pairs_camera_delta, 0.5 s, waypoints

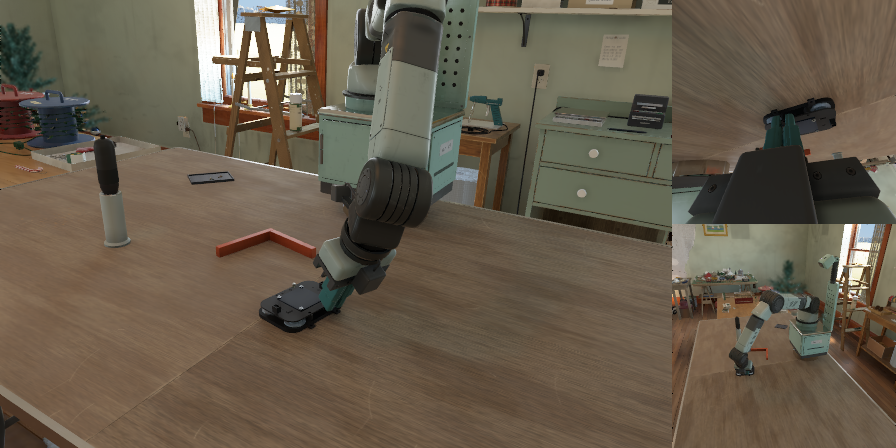R -5 108 754, -32 64 69, -80 20 -56, 6. Camera 414, 3 -93 -37

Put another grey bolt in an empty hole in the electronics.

position x=+0 y=+4 z=+2 grip=-6
